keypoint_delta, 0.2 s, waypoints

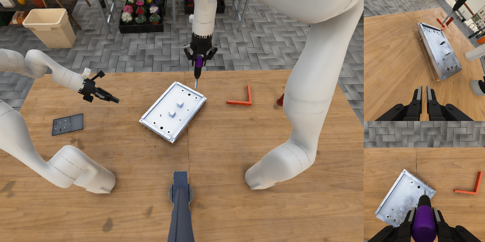R 72 535 587, -1 100 0, 100 1 2, 31. L -324 690 505, 74 67 -4, 44 -54 -72, 8. Camera 808, 0 87 49, 100 0 0

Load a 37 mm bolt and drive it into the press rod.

R510515503530501502469500500 L463494489477528504460532500
